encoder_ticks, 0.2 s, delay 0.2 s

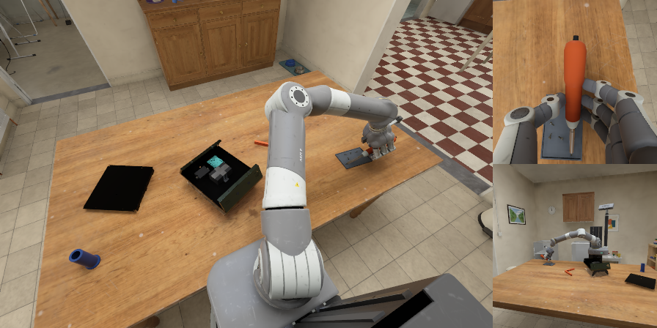R joints 23 67 -68 87 57 50 69, 333 -683 81, -3 -48 -88, -99 11 -3, 23, tips 0 -26 175, 30 20 177, 0 20 178, -30 20 178. Torso joints 672. Base. Camera 8 124 774, 56 -26 -79, -42 -91 0
2306,2811,1270,3042,2697,2620,2837,23,0,-26,175,30,20,177,0,20,178,-30,20,178,672,0,0,2048

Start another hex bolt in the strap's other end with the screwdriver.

2292,2804,1271,3063,2704,2609,2831,8,0,-4,167,30,10,174,0,7,173,-30,8,173,672,0,0,2048
